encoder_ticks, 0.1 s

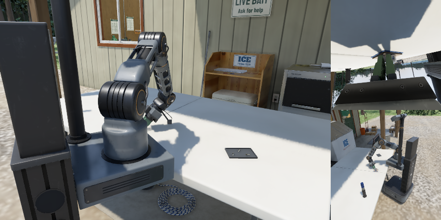R joints -46 55 92 38 64 30, 281 375 31, -65 13 -75, -19 -98 0, 6. Torso joints 480. Base. Camera -137 -617 475, 46 83 -32, 88 -48 0
1528,2673,3096,2482,2775,2393,6,480,0,0,2048

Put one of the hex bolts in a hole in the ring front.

1528,2677,3094,2483,2773,2391,0,480,0,0,2048
